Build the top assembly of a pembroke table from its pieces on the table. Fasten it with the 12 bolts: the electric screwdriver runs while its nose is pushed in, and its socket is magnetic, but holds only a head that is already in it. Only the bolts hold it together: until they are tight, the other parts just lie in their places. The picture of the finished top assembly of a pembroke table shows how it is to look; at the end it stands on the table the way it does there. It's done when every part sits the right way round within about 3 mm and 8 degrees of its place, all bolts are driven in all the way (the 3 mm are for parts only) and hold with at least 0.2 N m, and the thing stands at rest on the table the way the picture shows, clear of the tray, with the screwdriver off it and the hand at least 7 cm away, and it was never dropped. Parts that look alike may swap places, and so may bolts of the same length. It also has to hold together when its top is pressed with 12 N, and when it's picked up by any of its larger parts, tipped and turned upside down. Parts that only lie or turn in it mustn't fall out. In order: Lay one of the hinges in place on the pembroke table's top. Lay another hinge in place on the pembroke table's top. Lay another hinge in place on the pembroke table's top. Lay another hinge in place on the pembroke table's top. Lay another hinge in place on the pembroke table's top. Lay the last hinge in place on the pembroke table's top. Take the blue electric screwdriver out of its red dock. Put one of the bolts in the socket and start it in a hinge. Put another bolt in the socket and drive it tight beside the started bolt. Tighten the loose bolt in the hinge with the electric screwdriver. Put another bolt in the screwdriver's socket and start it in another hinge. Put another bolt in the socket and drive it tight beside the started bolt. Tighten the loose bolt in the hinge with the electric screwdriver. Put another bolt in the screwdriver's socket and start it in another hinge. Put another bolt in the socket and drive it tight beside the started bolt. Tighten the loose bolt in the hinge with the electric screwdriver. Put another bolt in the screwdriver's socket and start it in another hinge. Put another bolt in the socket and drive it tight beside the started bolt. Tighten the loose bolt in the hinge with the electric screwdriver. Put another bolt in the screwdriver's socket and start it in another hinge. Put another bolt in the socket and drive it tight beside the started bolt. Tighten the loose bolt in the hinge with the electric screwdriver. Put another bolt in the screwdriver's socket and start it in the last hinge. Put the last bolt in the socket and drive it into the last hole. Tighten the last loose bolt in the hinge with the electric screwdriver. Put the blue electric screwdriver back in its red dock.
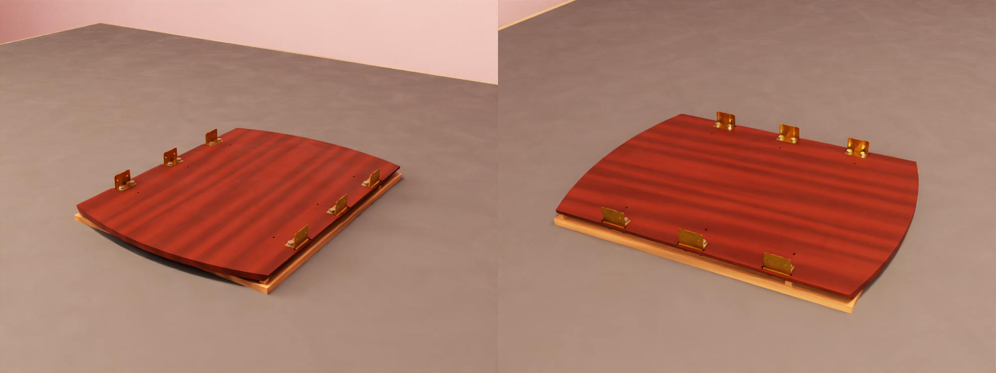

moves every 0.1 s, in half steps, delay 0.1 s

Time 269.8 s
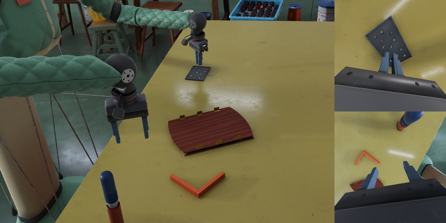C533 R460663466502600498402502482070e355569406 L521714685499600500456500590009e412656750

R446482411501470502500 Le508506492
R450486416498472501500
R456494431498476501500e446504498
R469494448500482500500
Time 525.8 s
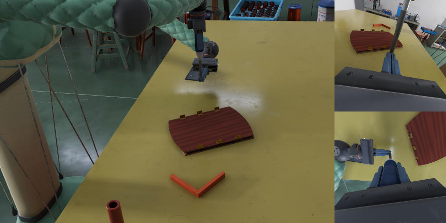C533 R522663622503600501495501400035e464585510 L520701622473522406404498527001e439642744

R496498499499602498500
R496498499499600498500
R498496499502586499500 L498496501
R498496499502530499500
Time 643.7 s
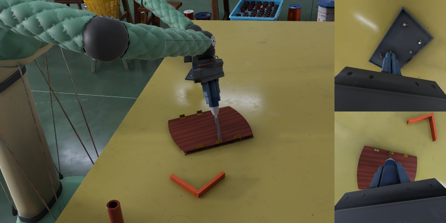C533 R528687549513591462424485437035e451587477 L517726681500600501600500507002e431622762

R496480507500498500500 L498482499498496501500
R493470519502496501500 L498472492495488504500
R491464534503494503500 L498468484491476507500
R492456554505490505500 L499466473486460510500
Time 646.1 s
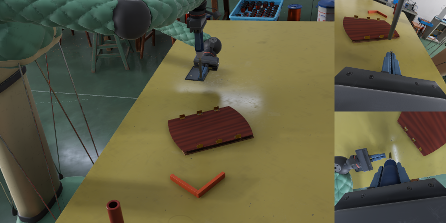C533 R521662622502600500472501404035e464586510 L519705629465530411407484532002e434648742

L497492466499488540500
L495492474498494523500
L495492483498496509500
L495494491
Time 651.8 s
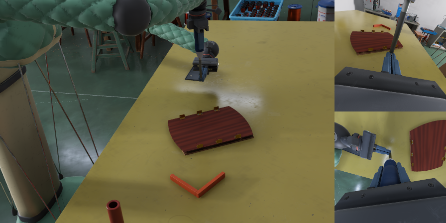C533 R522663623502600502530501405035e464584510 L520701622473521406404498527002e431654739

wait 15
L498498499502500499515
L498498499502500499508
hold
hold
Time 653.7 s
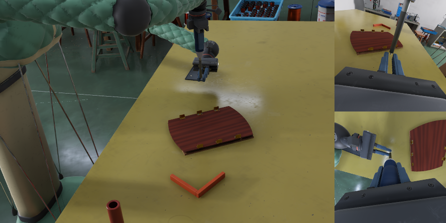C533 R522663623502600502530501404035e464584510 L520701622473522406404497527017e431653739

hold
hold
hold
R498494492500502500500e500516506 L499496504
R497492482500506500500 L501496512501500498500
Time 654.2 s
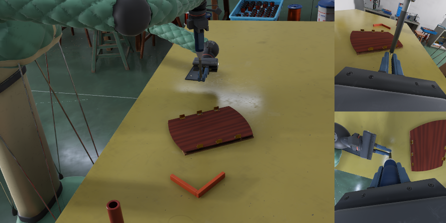C533 R522662623502600502530501404035e464584510 L520701622473522406404497527009e431653739

R496492462500512500500 L504496528508504490500
R497492443500518500500 L505496542515506479500
R501498423500528500500 L508496558524510468500
R503500408500536500500 L509494570532514458500
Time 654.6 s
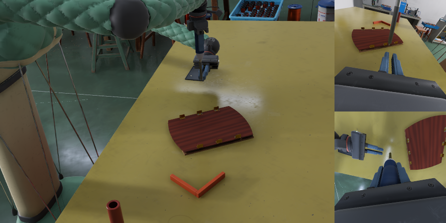C533 R522662616502600501521501402035e462585504 L521701627473529408404503529009e431650742

R507502396498540499500 L512494582538520450500e519430540
R505504397498540499500 L511498584542524449500
R507506396500540500500 L512504590546530450500
R505508399500540500500 L509510587545532454500
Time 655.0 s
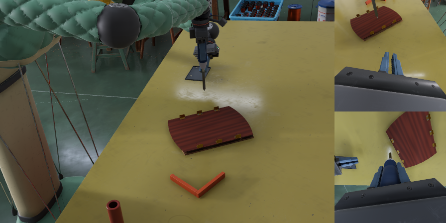C533 R523663594503600500493500400035e457584488 L524701644477560424415525546009e433635753

R505510399498540499500 L512512588546534458500
R506512395498542499500 L511516592549538459500
R507514398499540498500 L512520590549542466500
R507514398499540498500 L512524588550542470500
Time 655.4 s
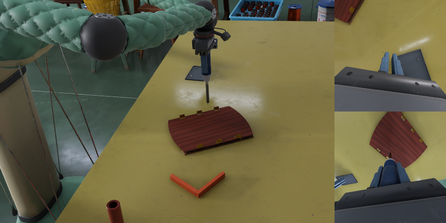C533 R525667573503600498464499407035e449586473 L526706663485588454440528574009e434623760

R506516401499540498500 L512524580547538475500
R506518401498540499500 L507522571542536480500
R506524409498534499500 L505516555532528487500
R504528424499528498500 L503510534521518492500
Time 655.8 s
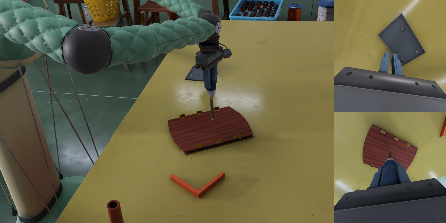C533 R527671550503600496438499422035e441588461 L529712682495599490469508595009e435618762

R501530444500522500500 L501504518511508495500
R501528460500516500500 L500500506505502496500
R500522479 L498496501
R499514490
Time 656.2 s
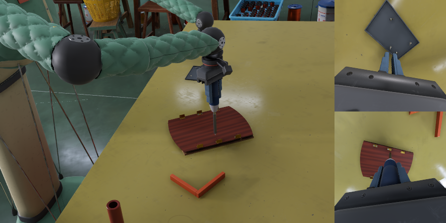C533 R528679538503600496425499433035e436591456 L530714687499600500477500597009e435617762

R497506497
hold
hold
hold
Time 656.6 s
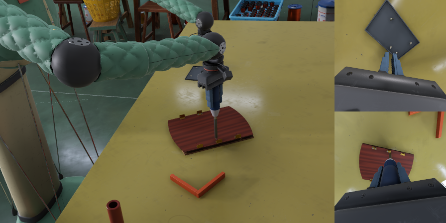C533 R528681537503600496425499434035e436593456 L530714687499600500477500597009e435617762

hold
hold
hold
hold
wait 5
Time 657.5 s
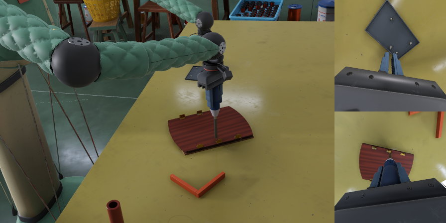C533 R528681537503600496425499434035e436593456 L530714687499600500477500597009e435617762

hold
hold
hold
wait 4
R498498499
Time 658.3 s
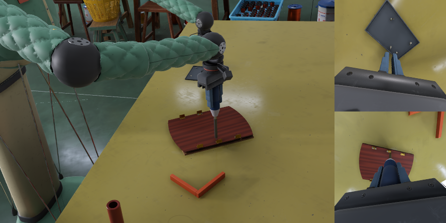C533 R528681537503600496425499434035e436593456 L530714687499600500477500597009e435617762

R499502496
R499504496
R499502496
R497500497
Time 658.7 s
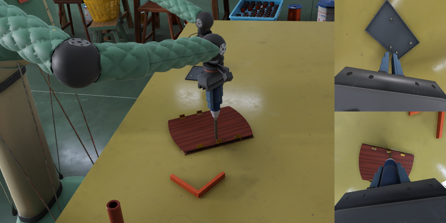C533 R528683536503600496425499434035e436593456 L530714687499600500477500597009e435617762

R497498497
R498498499
R498498499
R498500499
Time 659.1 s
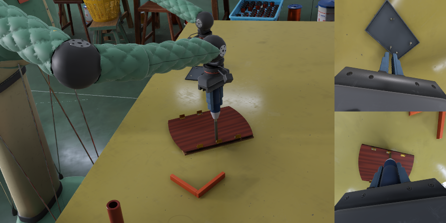C533 R528684536503600496425499434035e436594456 L530714687499600500477500597009e435617762

hold
R498494499 L498496499
hold
hold
hold
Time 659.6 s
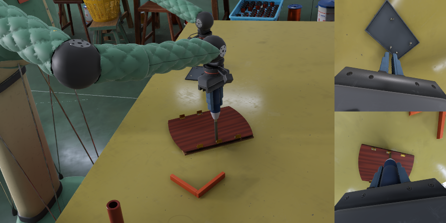C533 R528684536503600496425499434035e436594456 L530714687499600500477500597009e435617762

hold
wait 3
R499496498
R499498498
R498498499
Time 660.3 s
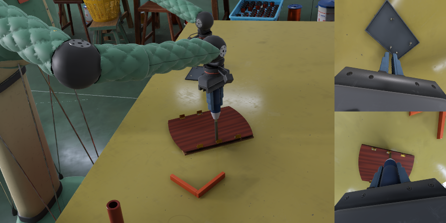C533 R528684536503600496425499434035e436594456 L530713687499600500477500597009e435617762

R496498499
R496498499
R498498499
hold
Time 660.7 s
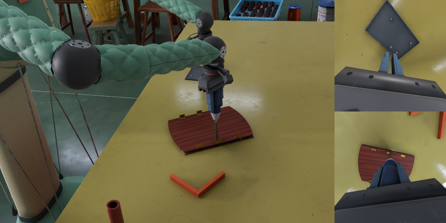C533 R528685536503600496425499434035e436594456 L530713687499600500477500597009e435617762

R498498499
hold
R496498501
hold
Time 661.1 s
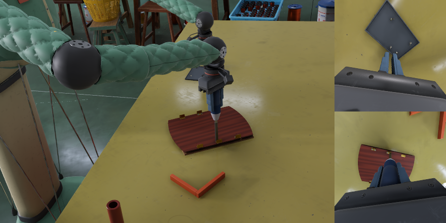C533 R528685536503600496425499434035e436594456 L530713687499600500477500597009e435617762

R498498499
hold
hold
hold
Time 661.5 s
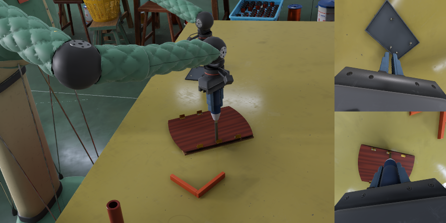C533 R528685536503600495425499434035e436594456 L530714687499600500477500597009e435617762

hold
Re501528510
hold
hold
hold
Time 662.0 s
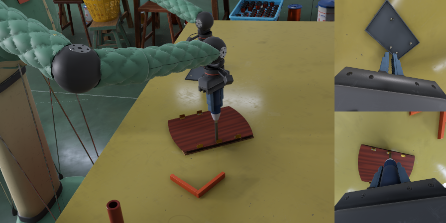C533 R528685536503600495425499434035e435597456 L530714687499600500477500597009e435618762

hold
hold
hold
hold
hold
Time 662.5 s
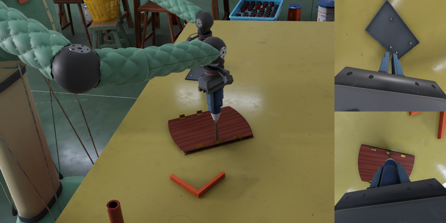C533 R528685536503600495425499434035e435597456 L530714687499600500477500597009e435618762

hold
hold
hold
hold
hold
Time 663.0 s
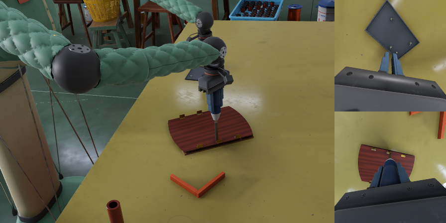C533 R528685536503600495425499434035e435597456 L530713687499600500477500597009e435618762

hold
hold
hold
hold
hold
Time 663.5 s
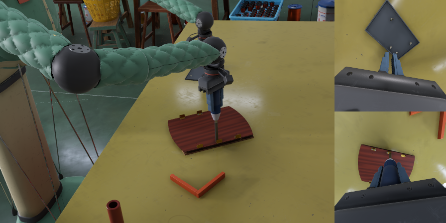C533 R528685536503600495425499434035e435597456 L530713687499600500477500597009e435618762

hold
hold
hold
hold
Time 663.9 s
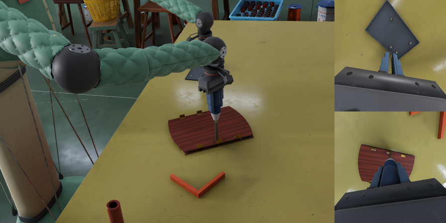C533 R528685536503600495425499434035e435597456 L530713687499600500477500597009e435618762

hold
hold
hold
hold
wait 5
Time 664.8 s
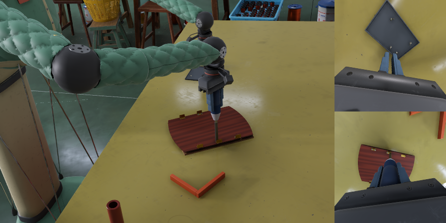C533 R528685536503600495425499434035e435597456 L530713687499600500477500597009e435618762

hold
hold
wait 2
L498498499500500500505
R498500499 L493504498
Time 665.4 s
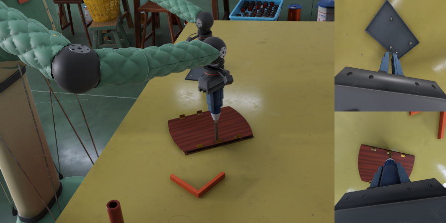C533 R528685536503600495425499434035e435597456 L530714687499600500477500597009e435618762

R498502499 L489512497500500500503
R498504499 L486524495
R498506499 L484532496
R498506499 L484534496
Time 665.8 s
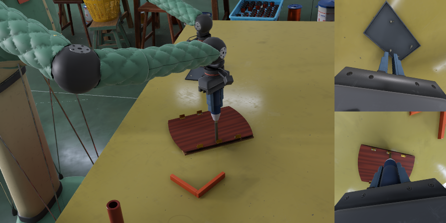C533 R528685536503600495425499434035e435597456 L528718686499600500477500597012e435619762

R498506499 L489528497
R498508499 L493520498
L496514499
R498508499 L498506499
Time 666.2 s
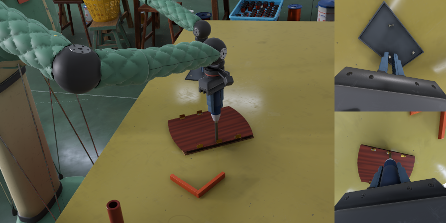C533 R528686536503600495425499434035e435598457 L526724686499600500477500597012e434622761

L499502498
L500500500500498500488
hold
R496508499
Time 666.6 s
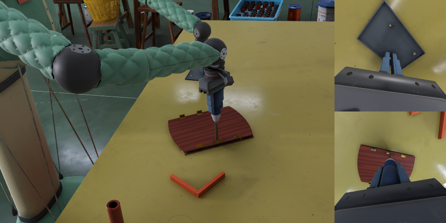C533 R529686536503600495425499434035e436598457 L526725686499600499476500597006e434623760

L498496499
hold
R497508497
hold
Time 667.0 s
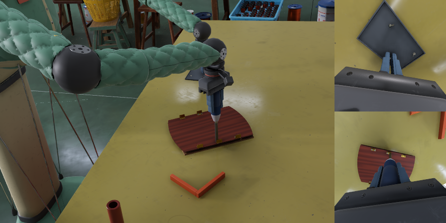C533 R528686536503600495425499434035e436598457 L526725686499600499476500597006e434623760

hold
R496508499
L498490499
L496484499
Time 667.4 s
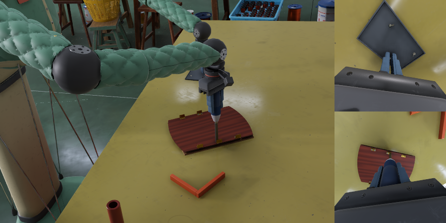C533 R528687536503600495425499434035e435598457 L526725686499600499476500597006e434623760

L488484503
L476488504
L474496505
L480502503
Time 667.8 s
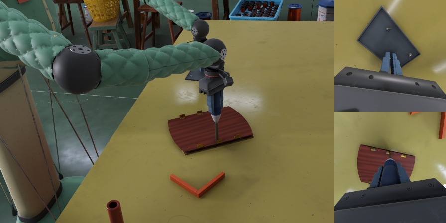C533 R528687536503600495425499434035e436598457 L523723687499600500476500597006e433621762

L488506501
L496506499502500499514
L498502499502500499504
hold
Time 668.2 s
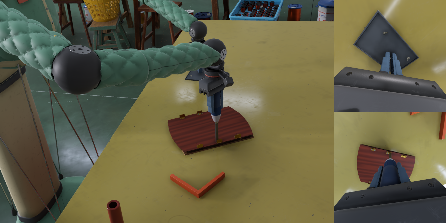C533 R528687536503600495425499434035e435598457 L522725687499600500476500597016e432620763

L498496501
hold
L498494501
L498488499
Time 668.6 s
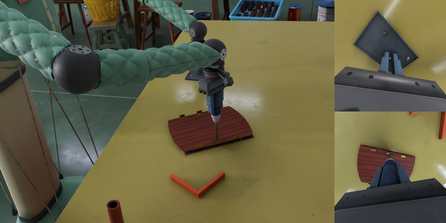C533 R528687536503600495425499434035e435598457 L522725687499600500476500597010e432621763

L502476499
L506466500
L511458501
L515456502
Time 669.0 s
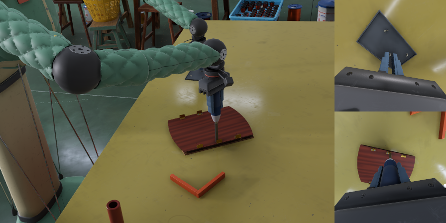C533 R528687536503600495425499434035e435598457 L523720688499600500476500597010e432619764

L513464503
L511474501
L506484500
L502490499
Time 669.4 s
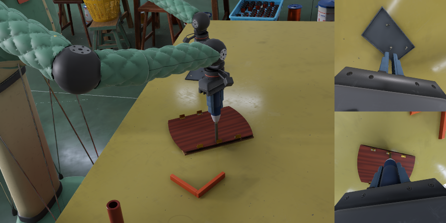C533 R528687536503600495425499434035e435598457 L526714688499600500476500597010e433617764

hold
hold
hold
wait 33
R496500501499502498500
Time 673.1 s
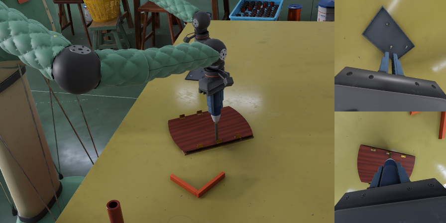C533 R528687536503600495425499434035e435598457 L526713688499600500476500597010e433616764

R495496504497502497500
R493494512491500496500
R491498521482500495500
R490502530477500492500
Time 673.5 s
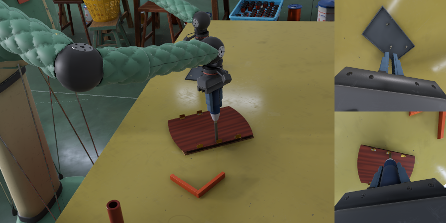C533 R528686538505599489425497434035e437597458 L526713688499600500476499597010e433616764

R488504530477500492500
R489504528479500491500
R490506525479500493500
R490506524482498495500
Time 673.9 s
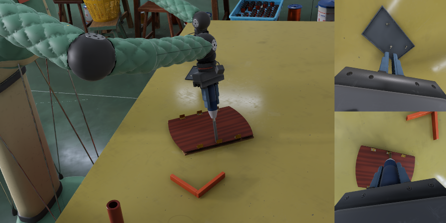C533 R526687544510595471424489436035e443594466 L526713688499600500476500597010e433616764

R489504522484498494500
R492500515491500496500
R495494505
R497488497507500502500 L498502499499502498500
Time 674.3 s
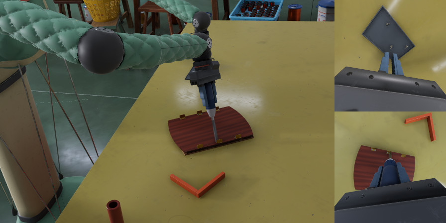C533 R525688548513591461424485437035e447594472 L526713688499600500476500597010e433616764

R499482488513500503500 L498510501499504498500
R507478479520500505500 L498522501500508500500e514518482
R515478471525500508500 L500532500500510500500
R519484470527500507500 L499536498500508500500
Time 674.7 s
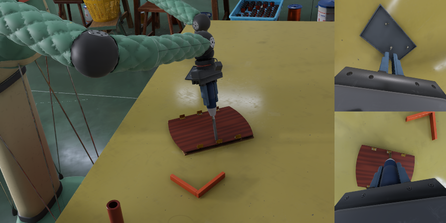C533 R526685545510595472424489436035e445593468 L526717688499600500480500598010e433617764

R520490467527500507500 L498534499500506500500
R521492469525500508500 L498524501500504500500
R517490470524500506500 L498516499
R509494479516500504500 L498508499
